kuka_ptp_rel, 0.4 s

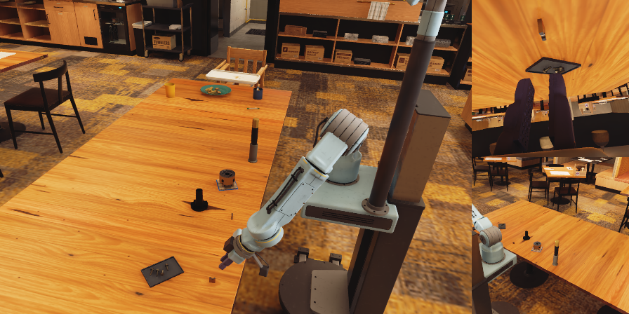R joints -84 61 -27 97 -41 16 100, 390 500 92, 57 4 -82, -7 100 0, 16. Torso joints 585. Base. Camera 223 1225 881, 17 -85 -49, -97 -22 4

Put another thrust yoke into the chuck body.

PTP_REL {A1 0.29, A2 5.47, A3 -0.91, A4 -2.77, A5 1.56, A6 -2.89, A7 2.18}
